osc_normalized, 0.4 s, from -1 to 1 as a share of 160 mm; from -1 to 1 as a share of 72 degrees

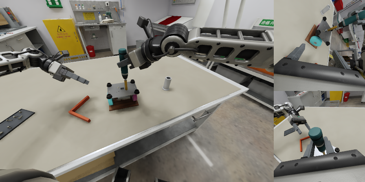R 460 152 249, 30 82 -50, 94 -34 0, 31. L 422 350 150, 13 -83 -55, -62 -50 61, 93. Base. Head 13 42. Camera 121 18 413, 73 17 -67, 22 -98 0

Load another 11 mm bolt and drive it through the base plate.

[-0.002, -0.001, -0.007, 0.000, 0.000, 0.000, 0.62, -0.162, 0.347, -0.128, 0.061, 0.305, 0.285, -0.54, 0.000, 0.000, 0.000, 0.000, 0.000]
